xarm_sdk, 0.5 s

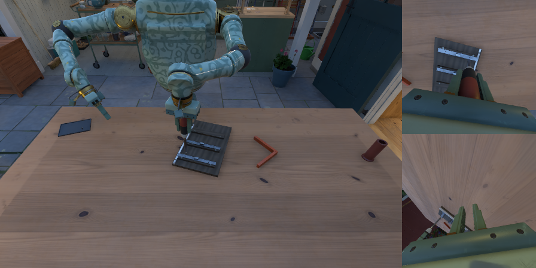R 411 -322 101, 31 52 -80, -74 -40 -55, 18. L 584 56 189, 0 0 -100, -27 -96 0, 32. Base. Camera 1135 117 690, -72 0 -69, -1 100 1
right.set_servo_cartesian([411.2, -321.8, 101.1, -145.4, 14.9, -51.5])
right.set_gripper_position(138)
left.set_servo_cartesian([583.5, 55.7, 188.9, -179.9, -0.1, -15.8])
left.set_gripper_position(244)
base.move(0.0, 0.0, 0.0)

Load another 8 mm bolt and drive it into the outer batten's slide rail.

right.set_servo_cartesian([408.7, -380.1, 86.1, -168.6, 21.0, -91.9])
right.set_gripper_position(115)
left.set_servo_cartesian([583.3, 55.5, 190.0, -179.9, -0.1, -15.8])
left.set_gripper_position(167)
